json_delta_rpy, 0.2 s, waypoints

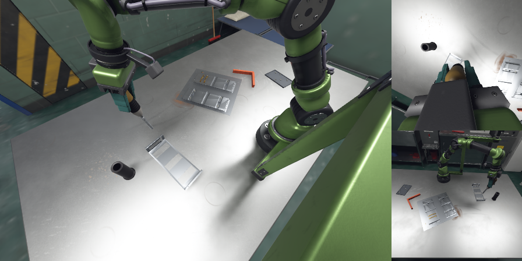R 358 426 261, 15 16 -98, 72 -69 0, 38. Camera 31 455 531, 39 -35 -85, -66 -75 0

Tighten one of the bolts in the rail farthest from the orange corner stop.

{"arm": {"position": {"x": 17.4, "y": -51.0, "z": -3.9}, "rotation": {"roll": -1.2, "pitch": 0.9, "yaw": -5.5}, "grip": 0.29}}
